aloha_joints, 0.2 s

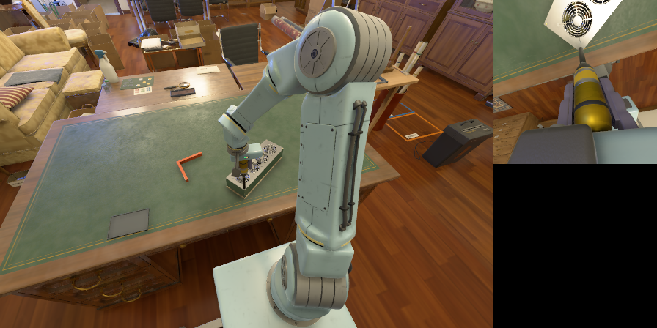R joints 21 25 36 125 -36 44 27, 447 51 978, -2 -1 -100, -11 -99 1, 33. Torso joints 540. Base. Camera 13 161 1523, 62 -20 -76, -30 -95 0
[0.369, 0.429, 0.627, 2.185, -0.622, 0.761, 0.473, 0.45, 0.540, 0.000, 0.000, 0.000]

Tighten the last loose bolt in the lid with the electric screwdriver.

[0.371, 0.437, 0.627, 2.183, -0.620, 0.767, 0.469, 0.00, 0.540, 0.000, 0.000, 0.000]
